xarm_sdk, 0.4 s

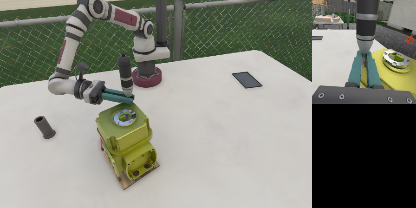R 416 -123 206, 39 91 -15, 92 -39 1, 10. Camera 866 -125 561, -74 15 -65, 22 97 -4
arm.set_servo_cartesian([415.6, -122.6, 206.3, 175.5, -81.5, 71.3])
arm.set_gripper_position(103)

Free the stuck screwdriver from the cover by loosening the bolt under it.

arm.set_servo_cartesian([415.5, -122.4, 206.3, 181.4, -81.5, 65.4])
arm.set_gripper_position(0)
